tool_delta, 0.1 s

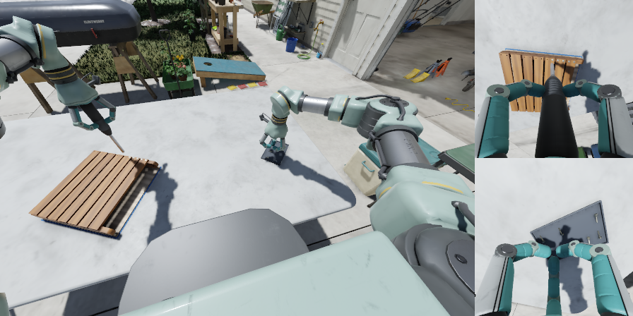R 162 537 504, 0 100 -1, 99 0 13, 10, tips 0 -13 132, 11 6 133, -11 6 133. L -476 355 441, 2 100 -6, 91 1 42, 28, tips 0 23 132, 20 -11 133, -17 -11 131. Base. Head -15 50. Camera 1354, 0 77 63, 100 0 0

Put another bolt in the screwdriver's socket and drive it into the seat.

R502500500500500538499t500500500i500500500m501500500 L500500499500500500485t500483489i477514481m519512485 B500500500 E501500
